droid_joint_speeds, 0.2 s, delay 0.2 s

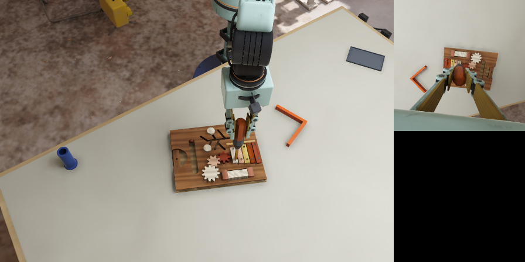R joints 39 52 96 1 32 -13, 669 -523 218, 1 0 -100, -46 -89 -1, 33. Torso joints 295. Base. Camera 1098 -937 1103, -47 29 -83, 54 84 -1

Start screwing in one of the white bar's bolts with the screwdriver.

[0.00, 0.01, 0.00, 0.00, -0.01, 0.00, 1.00, 0.000, 0.000, 0.000, 0.00]
